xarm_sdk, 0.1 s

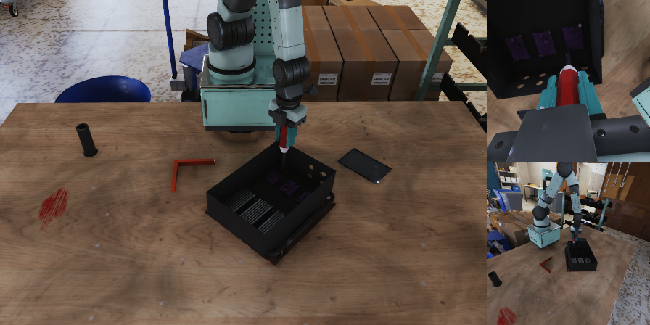R 286 129 174, 0 1 -100, -69 -73 -1, 27. Camera 1176 1 897, -74 1 -67, 1 100 0
arm.set_servo_cartesian([286.1, 129.2, 173.9, -179.7, 0.1, -43.5])
arm.set_gripper_position(244)

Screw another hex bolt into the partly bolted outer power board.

arm.set_servo_cartesian([286.0, 129.2, 173.1, -179.7, 0.1, -43.5])
arm.set_gripper_position(1)
